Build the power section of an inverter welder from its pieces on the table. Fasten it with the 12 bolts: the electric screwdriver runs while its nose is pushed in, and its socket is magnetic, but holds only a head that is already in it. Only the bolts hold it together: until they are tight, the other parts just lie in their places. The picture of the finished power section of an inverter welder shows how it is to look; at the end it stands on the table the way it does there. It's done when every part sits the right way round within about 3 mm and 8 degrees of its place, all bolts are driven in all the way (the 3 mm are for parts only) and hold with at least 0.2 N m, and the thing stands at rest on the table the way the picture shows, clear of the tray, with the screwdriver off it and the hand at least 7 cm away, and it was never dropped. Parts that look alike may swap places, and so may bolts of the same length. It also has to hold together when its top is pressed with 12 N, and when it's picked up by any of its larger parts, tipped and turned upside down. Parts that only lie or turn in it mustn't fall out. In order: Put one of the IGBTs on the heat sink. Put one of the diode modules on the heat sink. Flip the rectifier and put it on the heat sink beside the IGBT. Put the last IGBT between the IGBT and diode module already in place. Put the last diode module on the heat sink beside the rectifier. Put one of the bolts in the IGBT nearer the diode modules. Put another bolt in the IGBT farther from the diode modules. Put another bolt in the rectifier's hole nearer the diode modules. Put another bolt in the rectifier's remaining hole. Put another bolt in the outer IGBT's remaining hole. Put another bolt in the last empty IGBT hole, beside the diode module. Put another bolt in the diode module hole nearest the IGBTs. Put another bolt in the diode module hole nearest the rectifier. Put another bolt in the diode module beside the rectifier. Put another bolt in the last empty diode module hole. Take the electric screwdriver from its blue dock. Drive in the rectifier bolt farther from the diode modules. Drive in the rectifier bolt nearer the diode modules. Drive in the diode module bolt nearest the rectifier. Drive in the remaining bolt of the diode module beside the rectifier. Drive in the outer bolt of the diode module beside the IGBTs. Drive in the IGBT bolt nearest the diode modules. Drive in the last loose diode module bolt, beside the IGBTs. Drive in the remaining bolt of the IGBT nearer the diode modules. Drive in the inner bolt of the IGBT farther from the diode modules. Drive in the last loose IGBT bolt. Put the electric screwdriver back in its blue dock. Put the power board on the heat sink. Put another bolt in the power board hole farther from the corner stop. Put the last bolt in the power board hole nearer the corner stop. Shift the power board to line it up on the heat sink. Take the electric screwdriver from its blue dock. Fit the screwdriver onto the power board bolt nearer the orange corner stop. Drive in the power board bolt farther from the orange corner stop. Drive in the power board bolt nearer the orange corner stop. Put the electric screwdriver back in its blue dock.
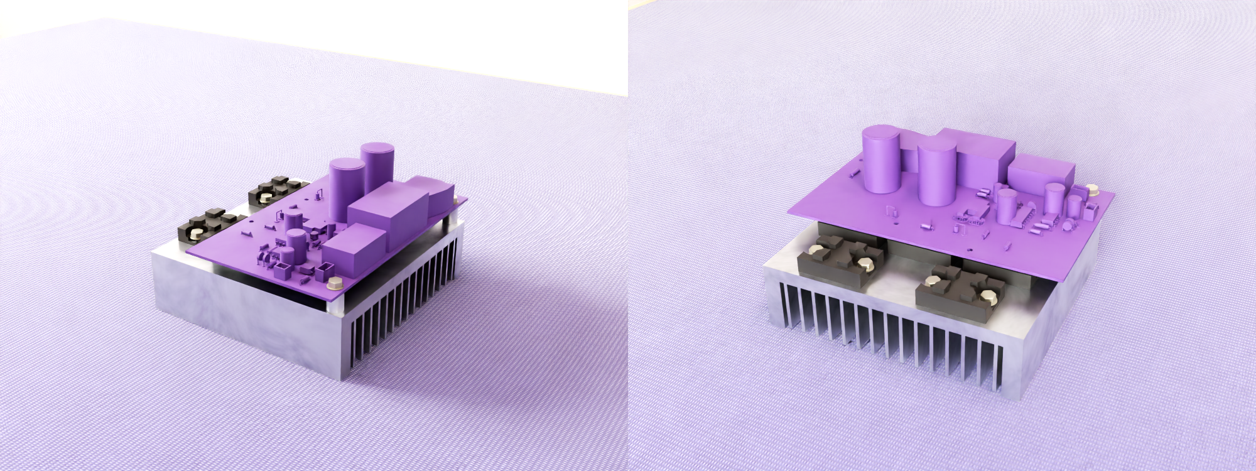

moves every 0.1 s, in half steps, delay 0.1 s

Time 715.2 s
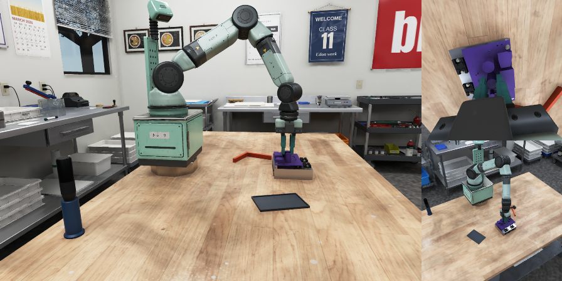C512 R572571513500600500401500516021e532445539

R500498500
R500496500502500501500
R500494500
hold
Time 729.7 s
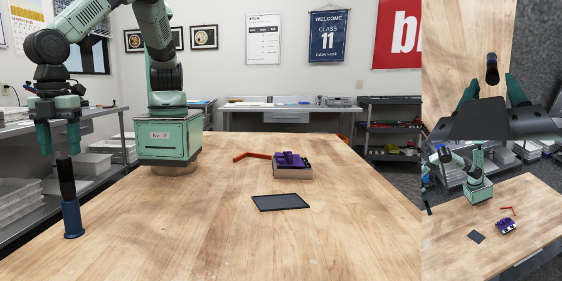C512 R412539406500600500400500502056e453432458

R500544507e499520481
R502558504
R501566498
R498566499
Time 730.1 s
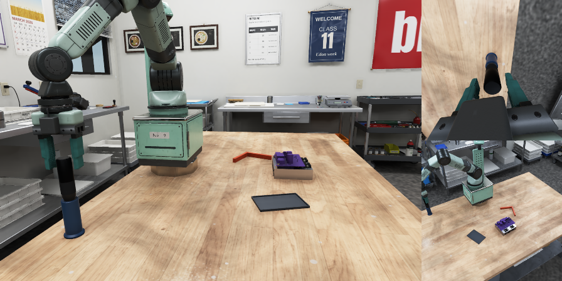C512 R412549407500600500400500502056e452436454

R498558499
R500542500
R500524500
R500512500
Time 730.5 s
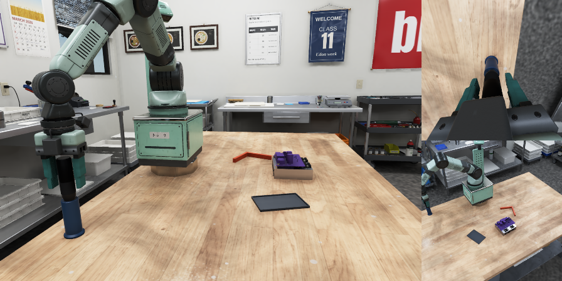C512 R411560407500600500400500502056e450442450

hold
hold
R500500500500500500460
R500500500500500500460
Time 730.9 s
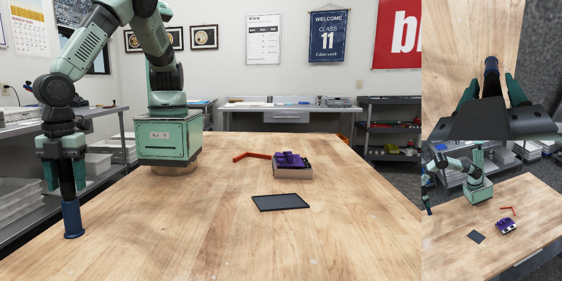C512 R411561407500600500400500502056e449443449

R500500500500500500460
R500500500500500500460
R500500500500500500467
hold
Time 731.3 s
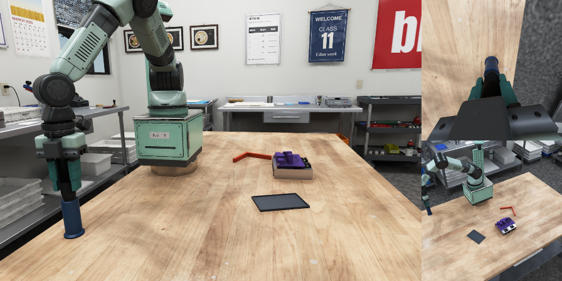C512 R411561407500600500400500502033e449443449

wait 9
R500498500
R500490500
R502478501
R500460500
R500444500
R499432497
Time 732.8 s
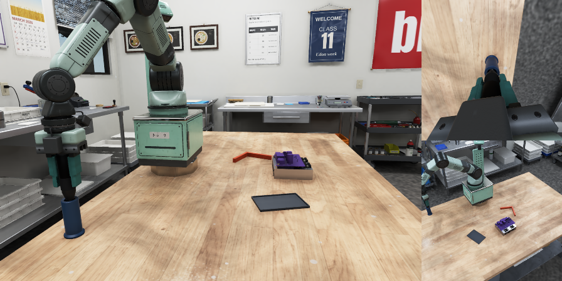C512 R412557407500600500400500502033e450441451

R501428498
R500428500
R502428504
R515440511500496500500
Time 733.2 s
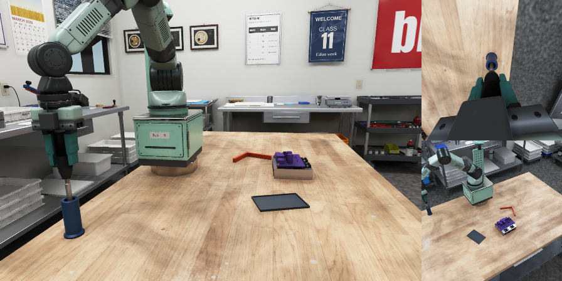C512 R412543407500600500400500502033e453433456

R528452523500492500500
R548468537500488500500
R565480551500484500500
R579488559500480500500
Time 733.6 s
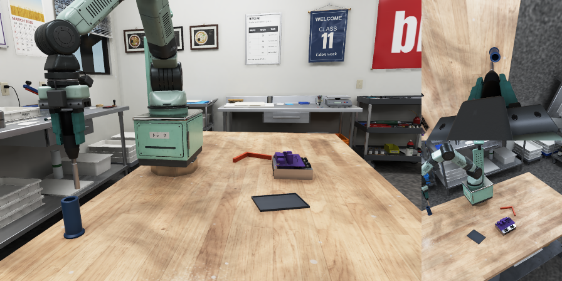C512 R415533410500600500400500498033e456426464

R583490564500478500500
R591492566501476498500
R590494559501476498500
R600496551502474501500
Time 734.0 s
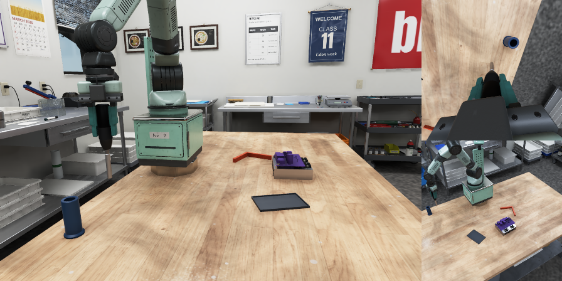C512 R434531425500600499402500482033e463417477

R605498542502474501500
R606500536500474500500
R604500532501474498500
R605498531501476498500
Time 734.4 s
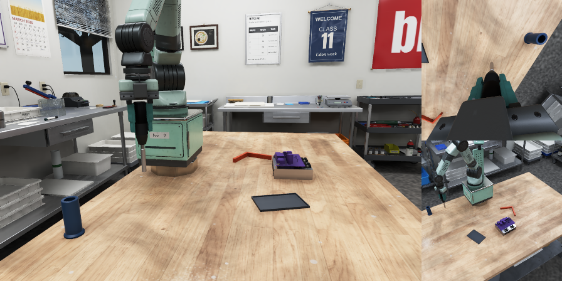C512 R454531434499600500407499464033e469412487

R607496532500478500500
R607498534500480500500
R607502534500480500500
R611504536501480498500
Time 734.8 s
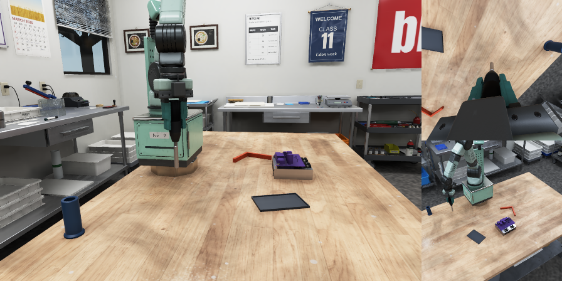C512 R476531441499600500414499450033e474410494

R610504538501480498500
R603502546501480498500
R596502553500482500500
R588502563500482500500
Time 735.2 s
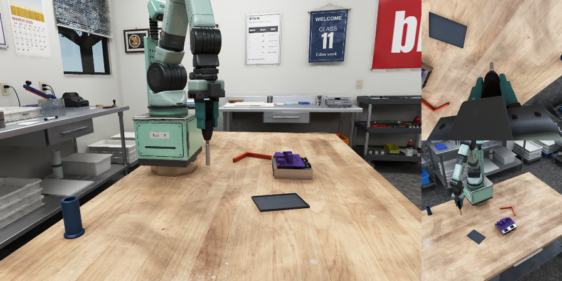C512 R498532449500600500422500438033e480411498

R583504569500482500500
R579504576501482498500
R577504579501484498500
R575502582500484500500
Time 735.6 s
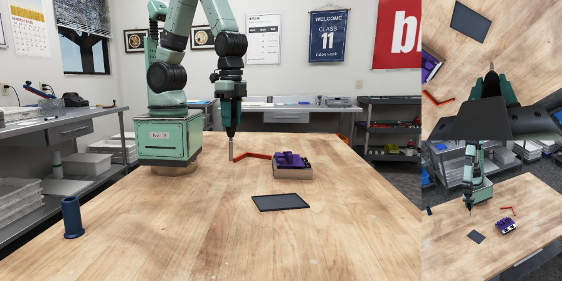C512 R515533463500600500430500428033e485411504

R574502584500482500500
R568502590500482500500
R559504594501480498500
R549506600501478498500
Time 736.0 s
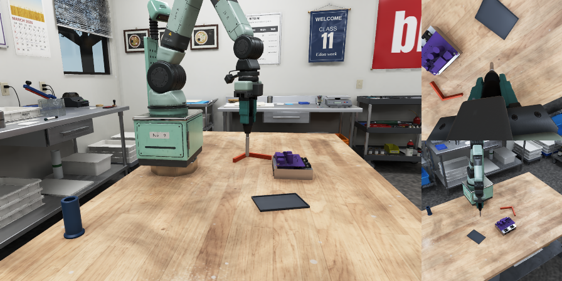C512 R530534480499600500439499421033e490411511

R540506599500478500500
R539506604500478500500
R541504600500476500500
R552504597501476498500e528512539
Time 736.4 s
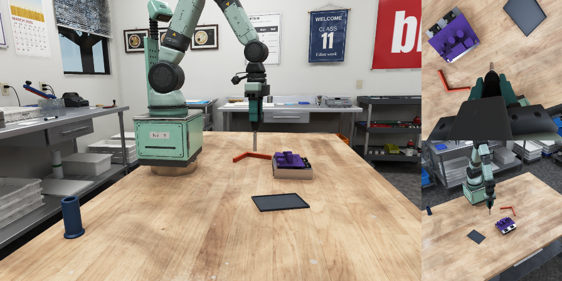C512 R539535501500600499452499412033e493411518

R560504588503476499500
R572506583502476501500
R578508577500476500500
R575512571500478500500
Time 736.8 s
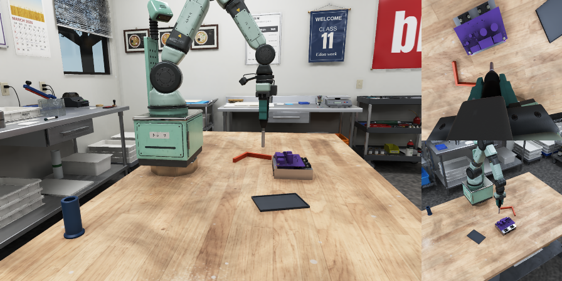C512 R551537519500600500468500405033e500414525

R568514562501480498500
R554518547501484498500
R538520531501490498500
R517518514
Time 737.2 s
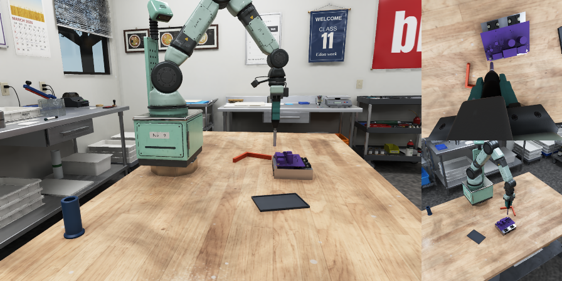C512 R565540532500600500482500402033e510421531

R506512506500498500500
hold
hold
hold
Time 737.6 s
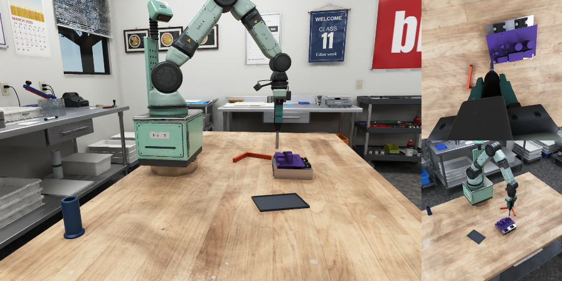C512 R567543535500600500484500401033e513423532

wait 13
R498500499
R496504495
R496508491
R495514488
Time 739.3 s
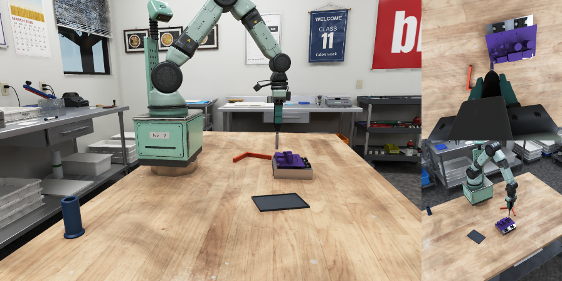C512 R566543534500600500484500401033e513423531

R494514490
R496512495
R498508499
hold
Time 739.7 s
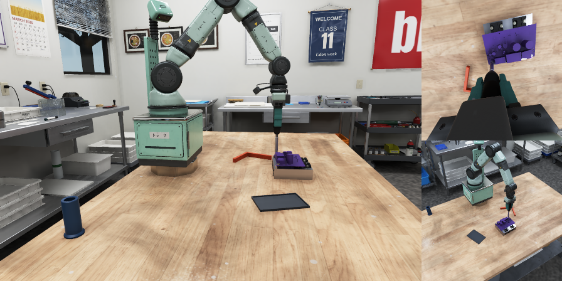C512 R566546532500600500484500401033e514424531

R500502500
R500500500
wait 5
R500500500
R500504500
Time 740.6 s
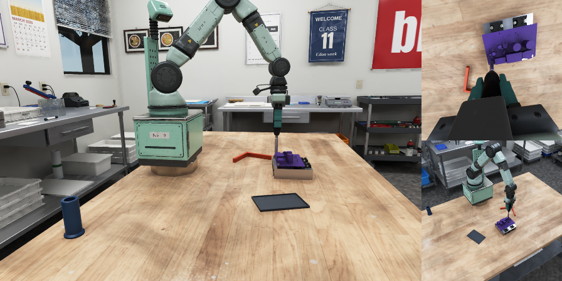C512 R566547532500600500484500401033e515425531

R500506500
R500506500
R500506500
R500506500
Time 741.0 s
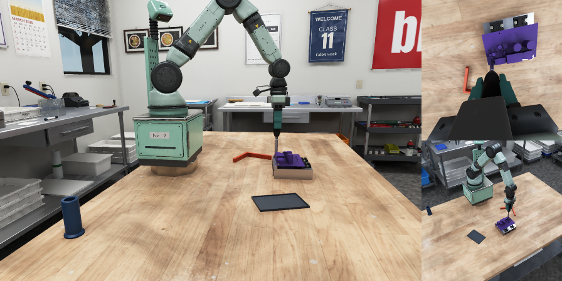C512 R566549532500600500484500401033e516425531

hold
hold
R500502500
R500500500
R500498500
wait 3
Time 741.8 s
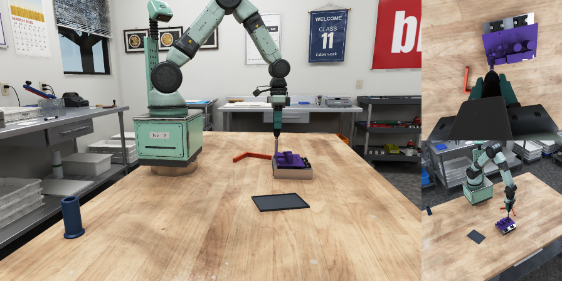C512 R566549532500600500484500401033e516425531

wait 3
R500498500
R500496500
R498494499
R497496501
hold
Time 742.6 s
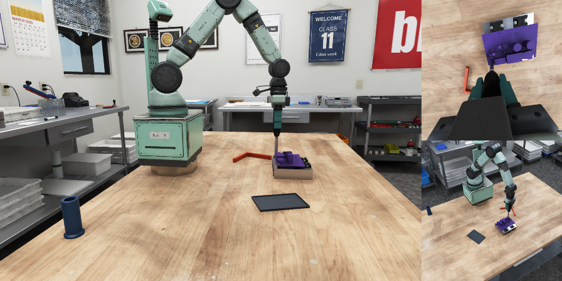C512 R565548532500600500484500401033e515425531

R499502502
hold
R498502499
hold
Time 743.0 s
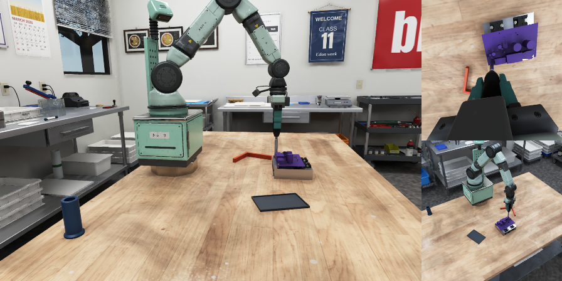C512 R565548532500600500484500401033e515425531

hold
hold
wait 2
R500496500
R502494501
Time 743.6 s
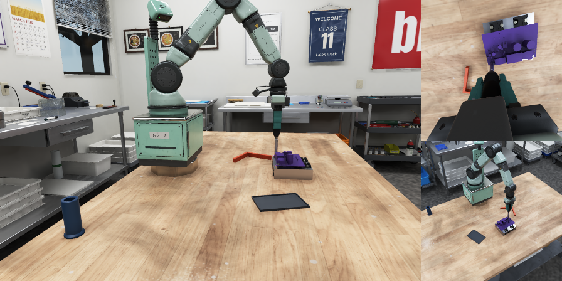C512 R565549532501600500484500401033e515425530

R502490501
R500490500
R500488500
R500490500
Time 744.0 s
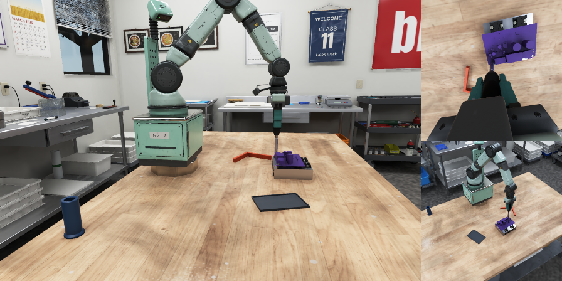C512 R565547532500600500484500401033e515425531

R498492499
R498494499
R497494501
hold
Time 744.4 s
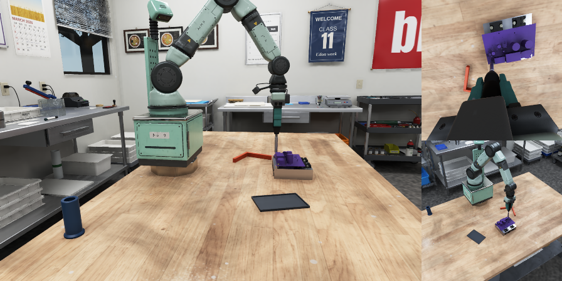C512 R565546532500600500484500401033e514424530

hold
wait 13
R500498500
R498496499
hold
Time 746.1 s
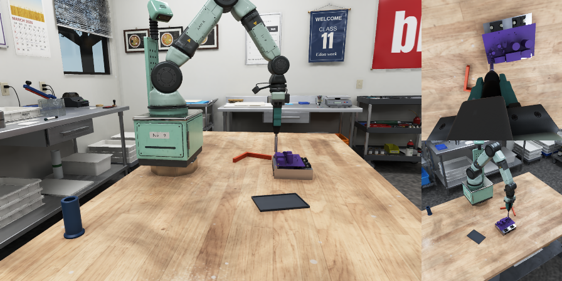C512 R565546532500600500484500401033e513423531

hold
hold
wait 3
R500500500
hold
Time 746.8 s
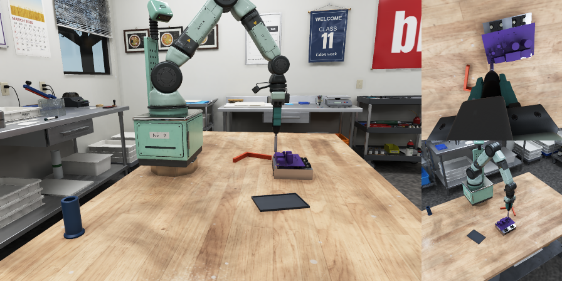C512 R565545532500600500484500401033e513423530

R500502500
hold
hold
R500502500
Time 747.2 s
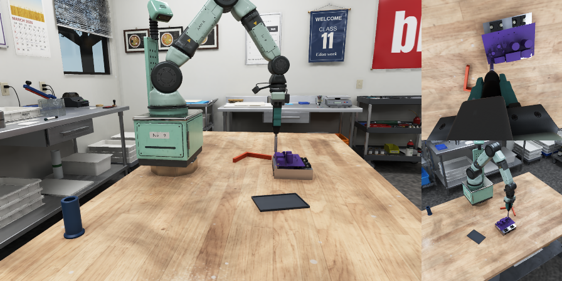C512 R565546532500600500484500401033e513423530

hold
hold
hold
hold
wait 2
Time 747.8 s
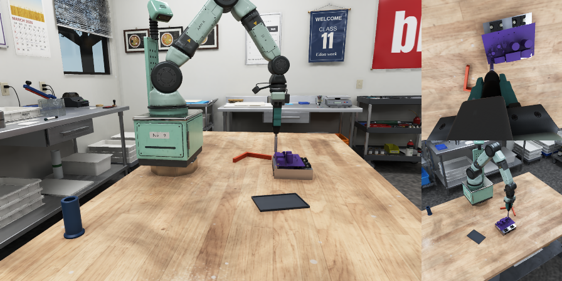C512 R565546532500600500484500401033e513424530

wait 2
R500500500
R498498499
hold
R497500501
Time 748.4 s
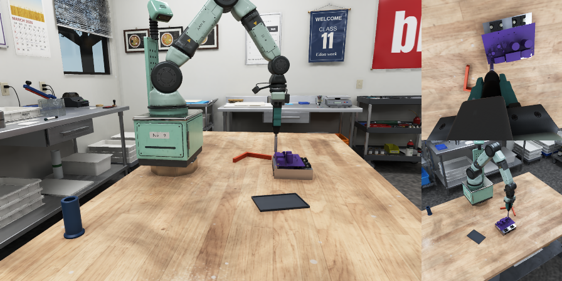C512 R565546532500600500484500401033e513423530

R497500501
R496500500
R496498500
R495498501
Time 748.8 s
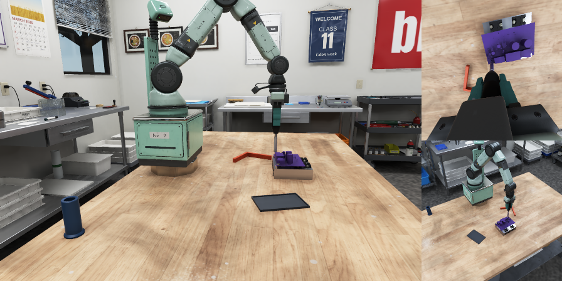C512 R564546532500600500484500401033e513423530

R496498502
hold
hold
R502500501
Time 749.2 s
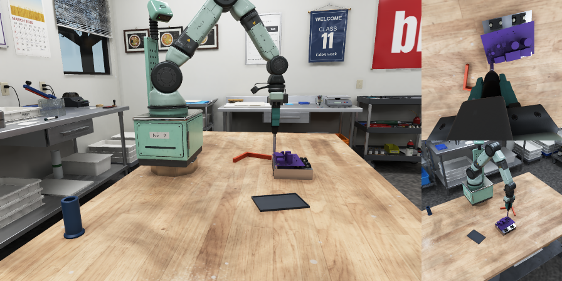C512 R563546532500600500484500401033e513423531

R503502499
hold
R500502500
hold
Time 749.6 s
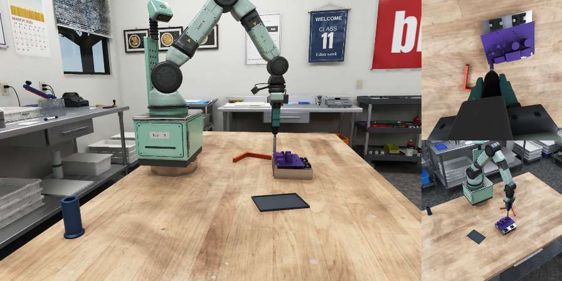C512 R564546532500600500484500401033e513423531

hold
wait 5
R500502500
R500506500
hold
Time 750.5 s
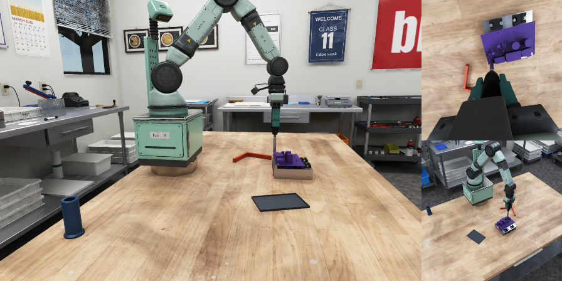C512 R564547532500600500484500401033e514424531

hold
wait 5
R503500499
R505502499
hold
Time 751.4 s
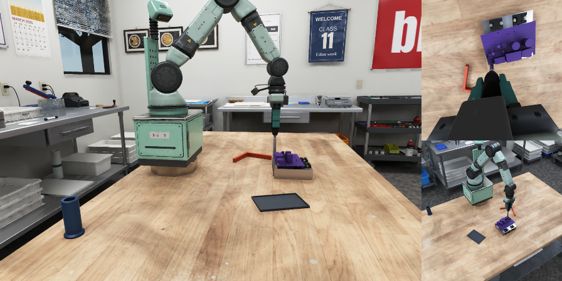C512 R564547532500600500484500401033e514424531

hold
hold
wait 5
R497500501
R495500501
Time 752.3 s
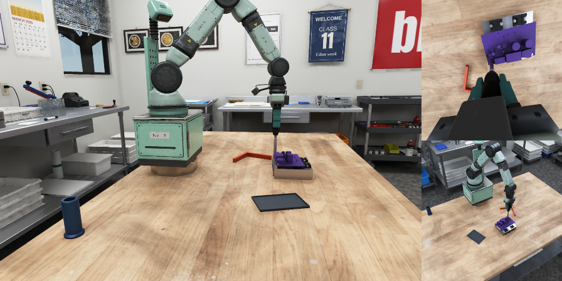C512 R564547532500600500484500401033e514424530

R494500503
hold
hold
hold
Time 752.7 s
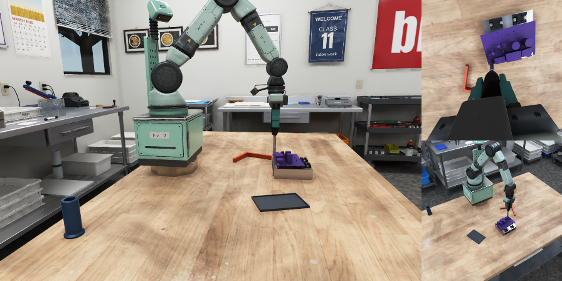C512 R563547533500600500484500401033e514424531

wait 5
R501500498
R502500497
R503500495
hold
R501500498
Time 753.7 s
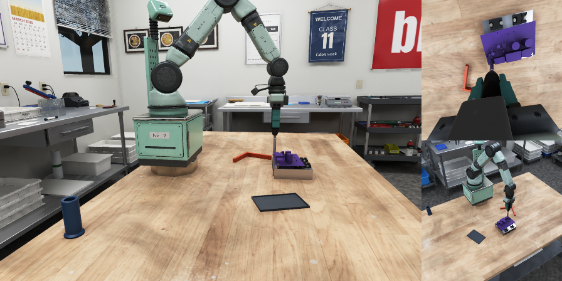C512 R564547532500600500484500401033e514424530

hold
hold
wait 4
R501498503
R499500506
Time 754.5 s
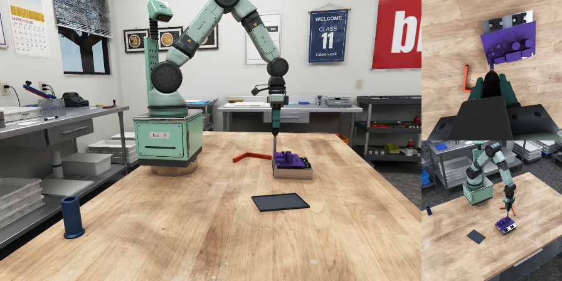C512 R564547532500600500484500401033e514424530

hold
R500500504
hold
hold
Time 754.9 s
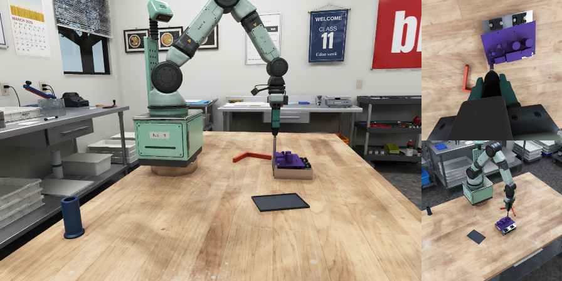C512 R564547533500600499484499401033e514424531

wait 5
R500500500
R499502497
R501504498
R501506498
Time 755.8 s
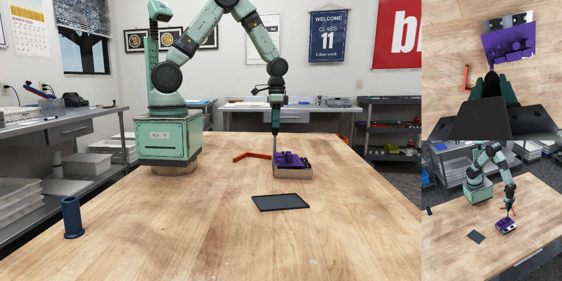C512 R564547532500600500484500401033e514424531

R500508500
R500508500
hold
R500506500
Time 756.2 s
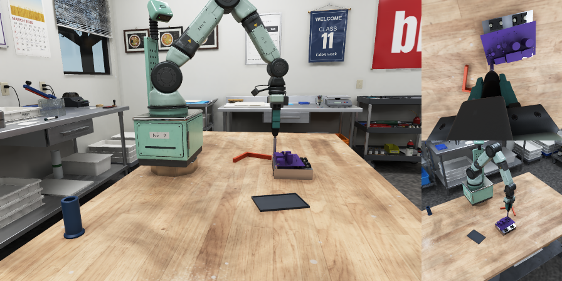C512 R564548532500600499484499401033e514424531

hold
hold
hold
hold
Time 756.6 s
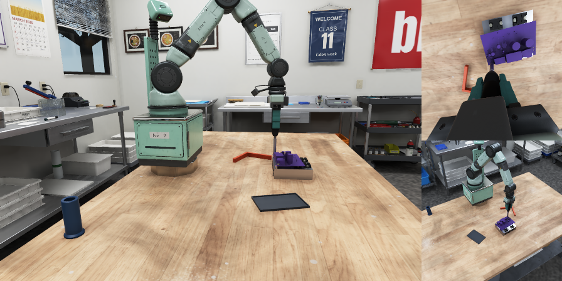C512 R564548532500600500484500401033e515424531

hold
hold
hold
hold
